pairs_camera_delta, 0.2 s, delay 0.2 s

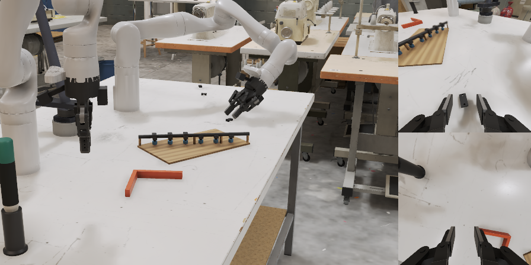R -255 16 1206, -1 95 30, -15 -30 94, 34. L 125 -78 1949, -67 72 -19, -52 -27 81, 42. Camera 1326, 1 -95 -31

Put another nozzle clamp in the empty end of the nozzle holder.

R: position x=+0 y=+0 z=+0 | L: position x=-3 y=-2 z=-3 rotation rx=+3.9 ry=+16.3 rz=-3.8
